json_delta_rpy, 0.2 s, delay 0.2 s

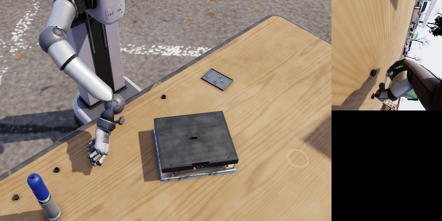R 573 -451 794, -31 -68 -67, 92 -38 -4, 19, tips 14 17 91, 14 61 92, 6 36 62, -8 34 55. Base. Camera 1203 -682 1788, -47 43 -77, 66 75 1

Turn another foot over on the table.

{"arm": {"position": {"x": 0.1, "y": 0.2, "z": -9.9}, "grip": 0.24}}
